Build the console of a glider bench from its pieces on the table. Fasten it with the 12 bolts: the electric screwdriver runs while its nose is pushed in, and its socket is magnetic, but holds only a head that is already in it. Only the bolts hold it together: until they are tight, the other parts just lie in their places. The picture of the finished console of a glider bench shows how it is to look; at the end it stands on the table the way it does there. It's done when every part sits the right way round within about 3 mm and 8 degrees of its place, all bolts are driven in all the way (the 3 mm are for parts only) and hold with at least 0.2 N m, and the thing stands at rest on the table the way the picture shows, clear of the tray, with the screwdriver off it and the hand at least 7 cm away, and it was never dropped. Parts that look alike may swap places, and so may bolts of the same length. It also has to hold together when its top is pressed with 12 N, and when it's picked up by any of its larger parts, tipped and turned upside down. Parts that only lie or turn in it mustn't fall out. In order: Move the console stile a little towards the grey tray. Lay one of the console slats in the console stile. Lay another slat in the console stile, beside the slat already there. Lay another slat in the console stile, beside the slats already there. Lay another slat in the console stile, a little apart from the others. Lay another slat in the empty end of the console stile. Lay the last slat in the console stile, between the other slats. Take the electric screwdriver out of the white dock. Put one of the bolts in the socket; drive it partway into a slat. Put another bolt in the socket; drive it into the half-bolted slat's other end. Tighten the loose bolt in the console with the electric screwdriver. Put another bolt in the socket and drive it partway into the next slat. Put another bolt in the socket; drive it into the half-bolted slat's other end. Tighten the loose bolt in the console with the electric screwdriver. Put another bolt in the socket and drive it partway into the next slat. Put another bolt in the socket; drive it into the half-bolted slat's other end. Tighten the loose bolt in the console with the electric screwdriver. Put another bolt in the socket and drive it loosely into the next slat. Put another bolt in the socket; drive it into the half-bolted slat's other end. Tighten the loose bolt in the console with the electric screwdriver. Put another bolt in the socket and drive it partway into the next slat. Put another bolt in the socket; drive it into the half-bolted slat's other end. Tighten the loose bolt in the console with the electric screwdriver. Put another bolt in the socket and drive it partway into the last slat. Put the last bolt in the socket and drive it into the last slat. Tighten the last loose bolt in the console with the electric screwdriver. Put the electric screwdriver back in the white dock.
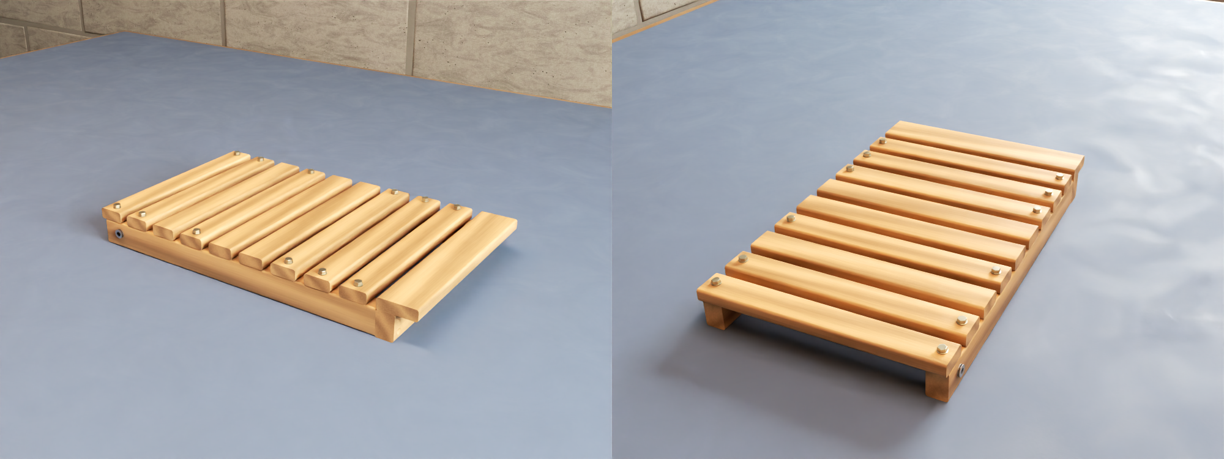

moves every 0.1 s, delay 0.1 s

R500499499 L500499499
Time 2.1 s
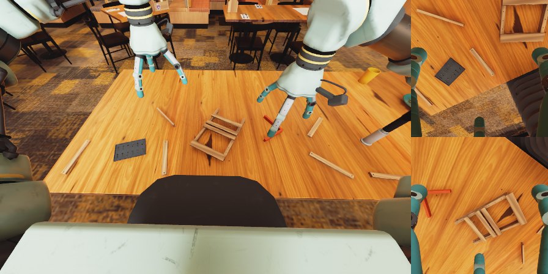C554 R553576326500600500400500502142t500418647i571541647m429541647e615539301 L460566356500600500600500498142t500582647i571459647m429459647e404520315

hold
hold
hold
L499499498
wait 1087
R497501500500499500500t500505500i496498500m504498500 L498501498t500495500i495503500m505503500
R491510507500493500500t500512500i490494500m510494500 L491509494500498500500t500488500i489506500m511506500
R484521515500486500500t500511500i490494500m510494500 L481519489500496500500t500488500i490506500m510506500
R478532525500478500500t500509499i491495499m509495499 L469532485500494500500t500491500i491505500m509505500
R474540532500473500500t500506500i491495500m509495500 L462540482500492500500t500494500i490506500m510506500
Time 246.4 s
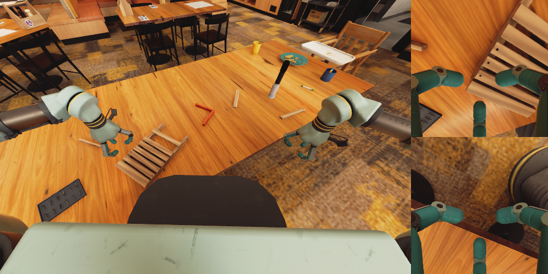C554 R595628327499600500412499453046t500469633i527516633m474516632e636562271 L405628331500600500588500547045t500531633i526485632m473485633e360557277

hold
hold
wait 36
L497499500500499500500
L485500504500494500500
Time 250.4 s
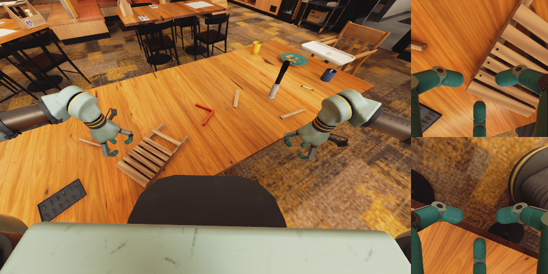C554 R595628327499600500412499453046t500469633i527516633m474516632e636562271 L405628331500600500588500547045t500531633i526485632m473485633e361557277

L471502509500488500500
L456504514500481500500
L445505518500477500500
L437506521501474500500
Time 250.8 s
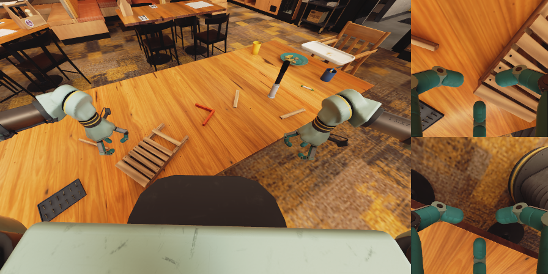C554 R595628327499600500412499453046t500469633i527516633m474516632e636562271 L393629335501600500578500562045t500531633i526485632m473485633e359557275

L433506522501474501500
L433506521501473501500
L435506521500474501500
L437506520500474501500
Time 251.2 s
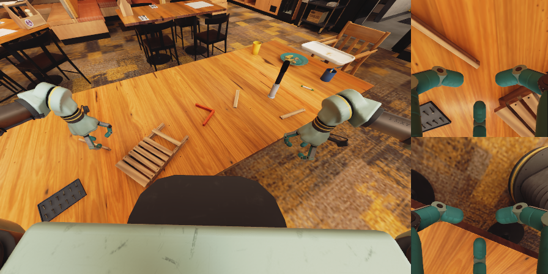C554 R595628327499600500412499453046t500469633i527516633m474516632e637562271 L371632343501600500555500583045t500531633i526485632m473485633e359558274

L442506518500476501500
L453505514501480501500
L466504510501486501500
L481502505501492501500
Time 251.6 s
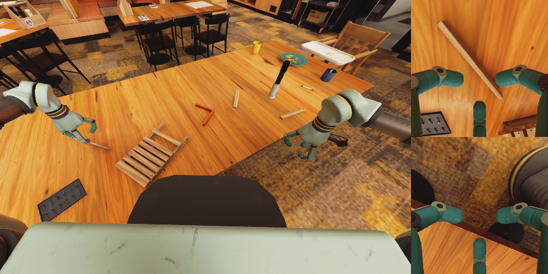C554 R595628327499600500412499453046t500469633i527516633m474516632e637562270 L355634348500600500535500594045t500531633i526485632m473485633e362560279

hold
hold
L500498500
hold
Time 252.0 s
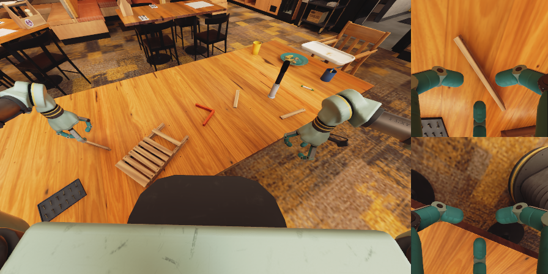C554 R595628327499600500412499453046t500469633i527516633m474516632e637562270 L352634349500600500531500595045t500531633i526485632m473485633e362560280

L500498500500500500500
hold
L501499499
hold
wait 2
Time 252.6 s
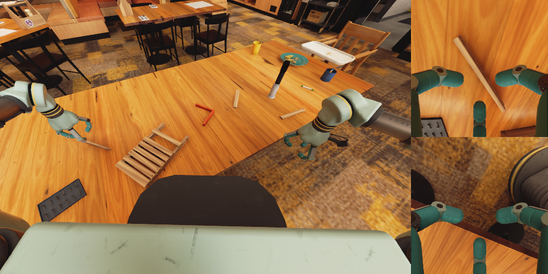C554 R595628327499600500412499453046t500469633i527516633m474516632e637562270 L352635349500600500531500595045t500531633i526485632m473485633e362560280

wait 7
L506504497
L513514493
L518523490
L517527490
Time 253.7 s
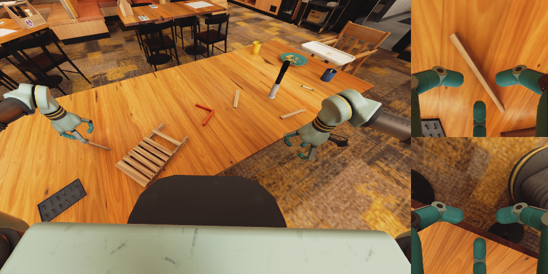C554 R595628327499600500412499453046t500469633i527516633m474516632e637562270 L356640347500600500531500595045t500531633i526485632m473485633e362562279

L512526492
L507524494
L505518498
L503511502
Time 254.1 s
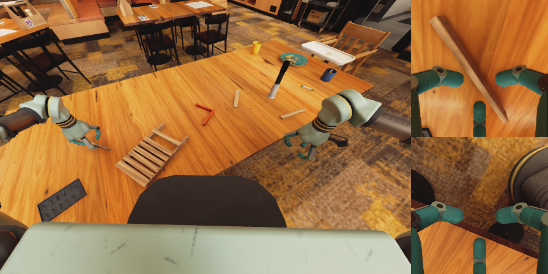C554 R595628327499600500412499453046t500469633i527516633m474516632e637562270 L358648346500600500531500595045t500531633i526485632m473485633e362565279

L503504505
L503501506
L503499506
L503498506
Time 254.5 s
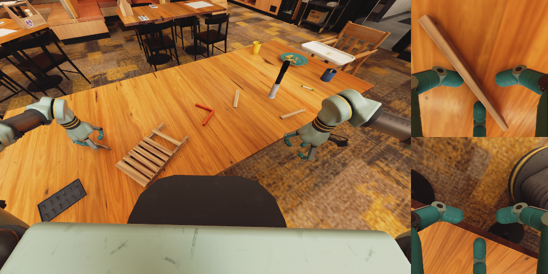C554 R595628327499600500412499453046t500469633i527516633m474516632e637562270 L359649348500600500530500595045t500531633i526485632m473485633e363566281

L503498505
hold
hold
hold
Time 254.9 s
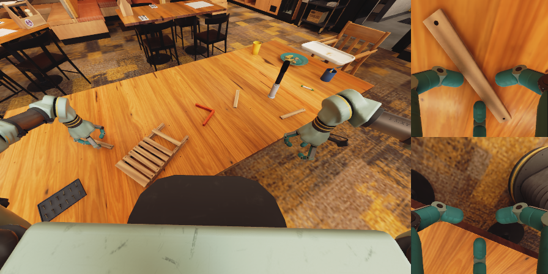C554 R595628327499600500412499453046t500469633i527516633m474516632e637562270 L359649349500600500531500595045t500531633i526485632m473485633e364567282

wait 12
L499499499
L497502497
L496505495
L497504495
L498502496
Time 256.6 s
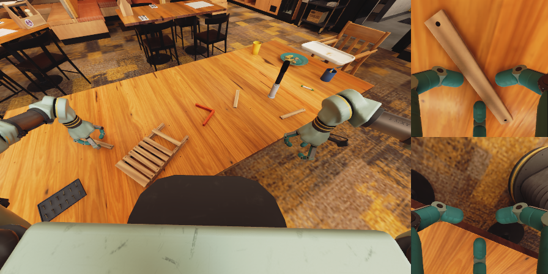C554 R595628327499600500412499453046t500469633i527516633m474516632e637562270 L358650348500600500531500595045t500531633i526485632m473485633e364567282

hold
hold
Lt500501500m501500500
Lt500493500i492505500m508505500
Lt500490500i490506500m511506500
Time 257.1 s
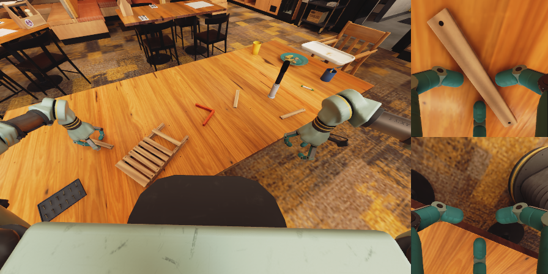C554 R595628327499600500412499453046t500469633i527516633m474516632e637562270 L358650348500600500531500595045t500531633i526485632m474485633e364567281

Lt500492500
Lt500499500
Lt500500498i499501498m501501498
Lt500498497i497503497m502503497
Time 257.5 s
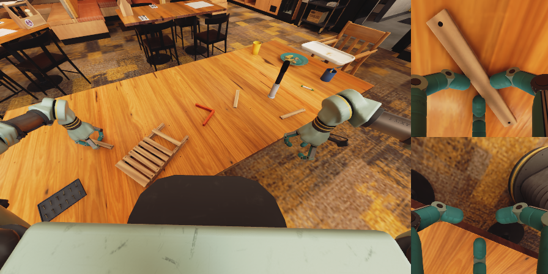C554 R595628327499600500412499453046t500469633i527516633m474516632e637562271 L358650348500600500531500595028t500524633i518489633m483489633e364567281

Lm502502497
Lt500496499i496503498m504503498
Li497503499m503503499
hold
